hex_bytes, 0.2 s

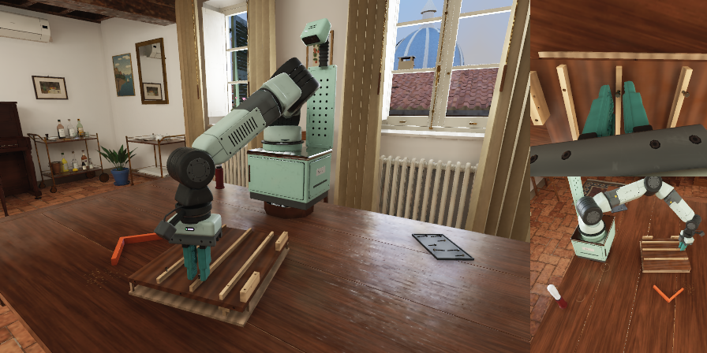R -141 337 528, 0 100 0, -99 0 16, 17. Camera 406, 0 24 97, 100 1 0

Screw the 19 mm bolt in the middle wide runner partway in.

7FE8038028027FD312D21
